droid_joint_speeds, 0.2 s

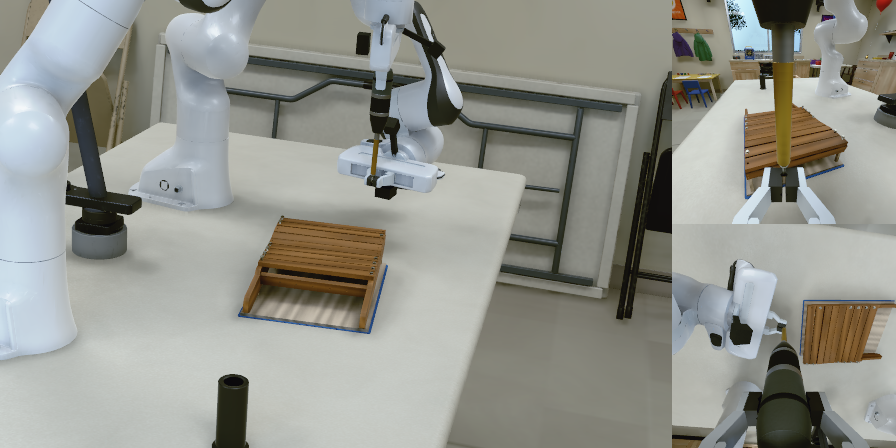R joints 34 31 28 78 -14 75 56, 462 216 340, 0 0 -100, 11 -99 0, 37. L joints -44 33 35 135 58 78 24, 462 226 141, -20 -98 -7, -98 20 1, 2. Camera 830 -1692 751, -21 92 -34, 97 25 8

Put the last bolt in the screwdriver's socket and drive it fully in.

[0.00, 0.00, 0.00, 0.00, 0.00, 0.00, 0.00, 0.98, -0.02, -0.07, 0.02, 0.02, 0.02, 0.04, 0.02, 0.93]
